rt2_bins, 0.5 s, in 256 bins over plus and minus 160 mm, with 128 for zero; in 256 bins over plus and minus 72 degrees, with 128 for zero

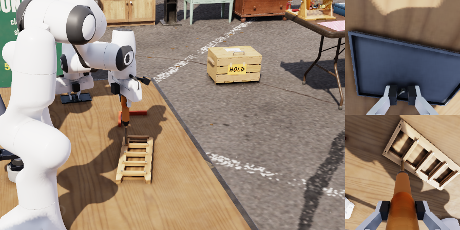R 403 86 220, 1 0 -100, 31 -95 0, 34. L 248 645 20, 0 0 -100, 97 24 0, 14. Camera 111 -1511 940, 26 86 -43, 96 -28 2

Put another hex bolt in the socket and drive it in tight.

0 128 128 127 128 128 128 255 128 128 125 128 128 128 209
